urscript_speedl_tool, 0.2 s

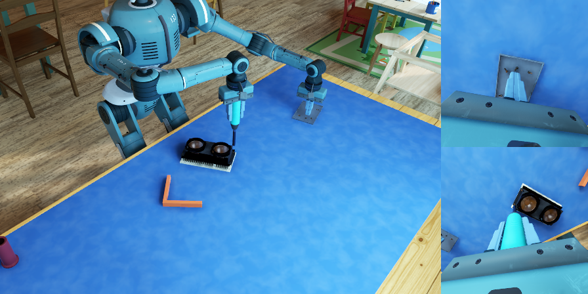R 65 857 1173, 1 100 -1, -90 0 -43, 34. L 391 1022 1433, 1 100 0, -87 0 49, 0. Base. Camera 1056, 1 65 76, 100 -2 0

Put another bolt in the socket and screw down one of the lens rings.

speedl(in_tool([0.000, 0.000, 0.000, 0.00, 0.00, 0.00]), a=5) # right
rq_move(255) # right
speedl(in_tool([-0.003, 0.004, 0.021, 0.00, 0.00, 0.04]), a=5) # left
rq_move(255) # left
set_base([0.000, 0.000, 0.00])
